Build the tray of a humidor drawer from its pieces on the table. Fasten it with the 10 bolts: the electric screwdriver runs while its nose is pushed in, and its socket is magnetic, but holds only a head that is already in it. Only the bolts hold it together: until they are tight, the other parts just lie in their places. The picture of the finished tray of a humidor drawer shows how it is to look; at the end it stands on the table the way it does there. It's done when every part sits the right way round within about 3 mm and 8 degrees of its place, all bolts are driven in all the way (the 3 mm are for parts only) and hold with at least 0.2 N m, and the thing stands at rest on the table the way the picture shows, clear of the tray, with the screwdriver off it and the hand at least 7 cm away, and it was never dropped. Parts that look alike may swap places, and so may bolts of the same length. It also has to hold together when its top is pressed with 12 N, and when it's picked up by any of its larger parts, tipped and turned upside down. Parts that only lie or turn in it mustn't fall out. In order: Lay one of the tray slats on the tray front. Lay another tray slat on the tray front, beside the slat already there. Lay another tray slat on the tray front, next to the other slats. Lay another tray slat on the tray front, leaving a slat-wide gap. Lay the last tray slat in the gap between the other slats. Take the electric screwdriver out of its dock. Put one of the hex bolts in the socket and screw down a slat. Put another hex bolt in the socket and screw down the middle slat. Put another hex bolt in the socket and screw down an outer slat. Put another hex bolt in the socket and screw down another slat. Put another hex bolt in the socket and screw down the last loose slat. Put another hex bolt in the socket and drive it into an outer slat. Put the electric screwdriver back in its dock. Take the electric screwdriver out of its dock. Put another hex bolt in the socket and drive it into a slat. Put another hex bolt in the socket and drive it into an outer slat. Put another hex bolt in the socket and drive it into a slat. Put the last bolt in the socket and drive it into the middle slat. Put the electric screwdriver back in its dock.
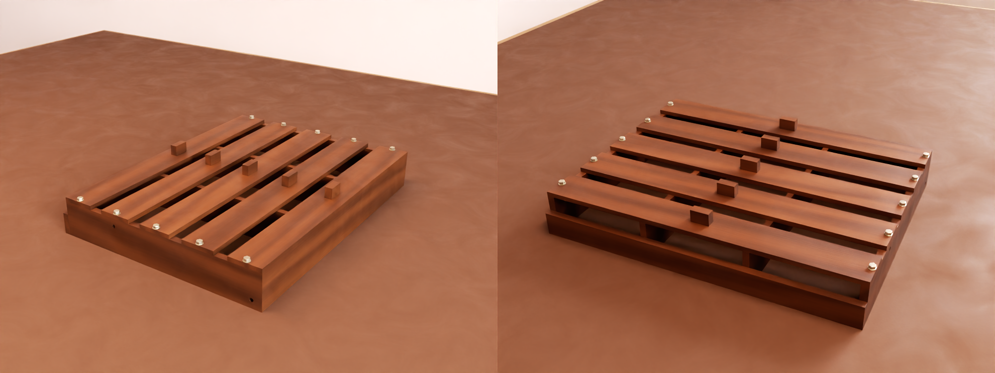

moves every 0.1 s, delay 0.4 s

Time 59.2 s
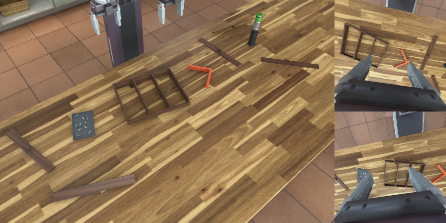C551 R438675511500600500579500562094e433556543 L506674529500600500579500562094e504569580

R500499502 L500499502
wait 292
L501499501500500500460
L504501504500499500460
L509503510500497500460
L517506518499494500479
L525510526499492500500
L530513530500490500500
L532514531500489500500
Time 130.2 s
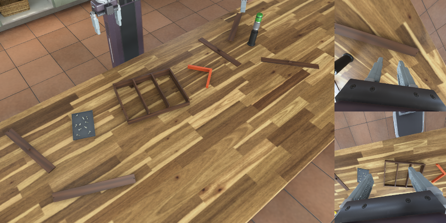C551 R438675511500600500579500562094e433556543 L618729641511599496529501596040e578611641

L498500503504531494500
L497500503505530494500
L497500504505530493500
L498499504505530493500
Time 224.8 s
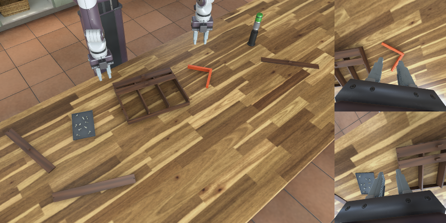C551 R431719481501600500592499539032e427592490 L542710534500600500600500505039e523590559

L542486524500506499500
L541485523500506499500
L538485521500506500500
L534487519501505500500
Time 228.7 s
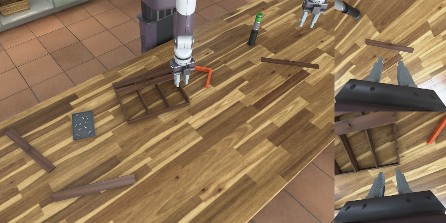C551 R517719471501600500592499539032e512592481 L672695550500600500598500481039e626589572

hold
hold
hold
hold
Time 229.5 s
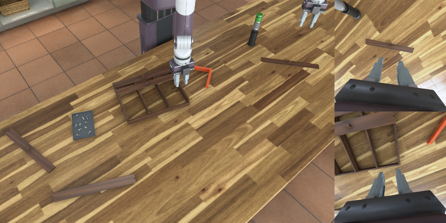C551 R517719471501600500592499539032e512592481 L672695550500600500598500482039e626590571

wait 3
L499502501
L499509501
L499519500
L499530499
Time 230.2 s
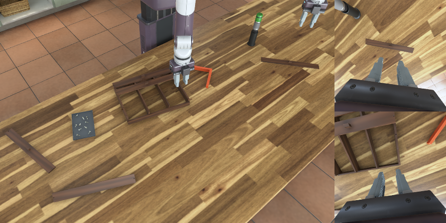C551 R517719471501600500592499539032e512592481 L672695550500600500598500481039e626590571

L499538499
L498543500
L497544500500501499500
L497542500
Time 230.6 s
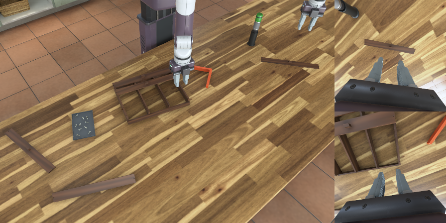C551 R517719471501600500592499539032e512592481 L672701550500600500598500482039e627593571

L498535499
L499525498
L500514498
hold
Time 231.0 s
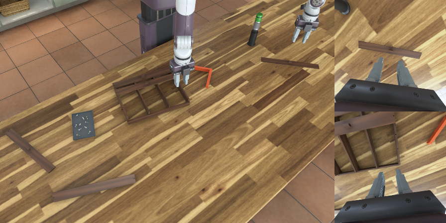C551 R517719471501600500592499539032e512592481 L672720549500600500598500481039e631608569

hold
hold
hold
hold
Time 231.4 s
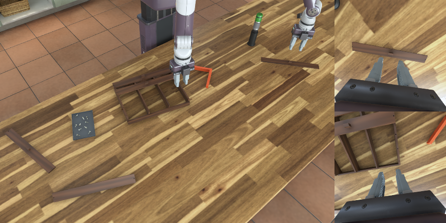C551 R517719471501600500592499539032e512592481 L672730548500600500598500481039e631619568

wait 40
L499502501500500500492
L499506501
L499512501
L500520500
L500526501
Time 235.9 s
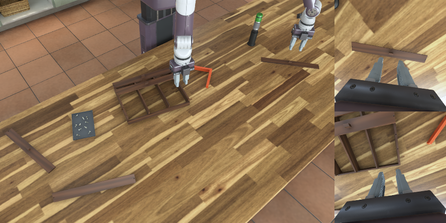C551 R517719471501600500592499539032e512592481 L672730548501600500598499481039e631619568

L501527501
L501525501
L501520500
L499516500
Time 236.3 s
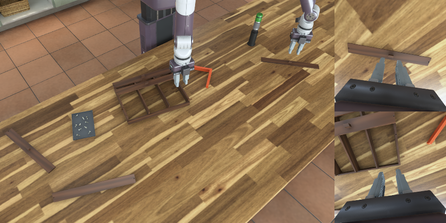C551 R517719471501600500592499539032e512592481 L672738548500600500598500481031e631625568

L498513501
L499509501
L500506501
L500503500
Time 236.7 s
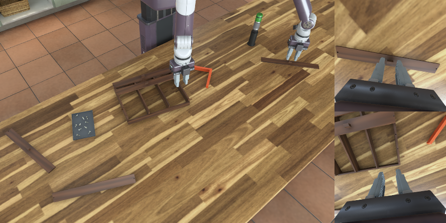C551 R517719471501600500592499539032e512592481 L673748549500600500598500481031e630639569

L499501501
hold
hold
L499499500500500500469
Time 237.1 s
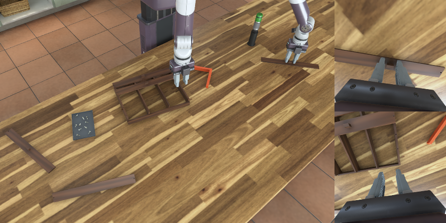C551 R517719471501600500592499539032e512592481 L673752549500600500598500481031e628645570

hold
hold
hold
hold
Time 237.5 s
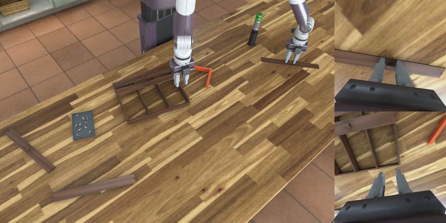C551 R517719471501600500592499539032e512592481 L673752549500600500598500481031e628645570

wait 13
L499495501
L499490501
L499482501
L498473501
L496467501
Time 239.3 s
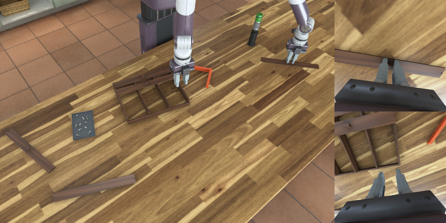C551 R517719471501600500592499539032e512592481 L673752549500600500598500481017e628646570

L493466500
L485470498500498501500
L473477496500497501500
L463486496500496500500
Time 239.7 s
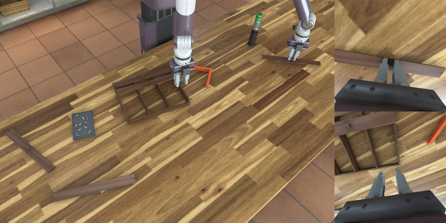C551 R517719471500600500592499539032e512592481 L673746549501600500598499481017e630636569

L456494496500494500500
L453498495500494501500
L451499495500494501500
L451500496500494501500
